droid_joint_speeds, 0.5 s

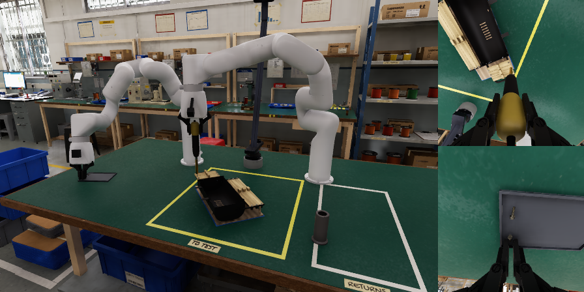R joints -31 30 -18 114 38 38 81, 452 -708 33, 24 10 -97, -38 92 0, 7. L joints 32 19 33 89 -11 75 -94, 350 -149 273, 1 0 -100, 34 -94 0, 34. Camera 1280 342 530, -88 -37 -30, -38 92 -2

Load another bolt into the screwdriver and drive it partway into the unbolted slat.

[0.00, 0.00, 0.00, 0.00, 0.00, 0.00, 0.00, 0.90, 0.00, 0.00, 0.00, -0.01, 0.00, 0.02, 0.00, 1.00]
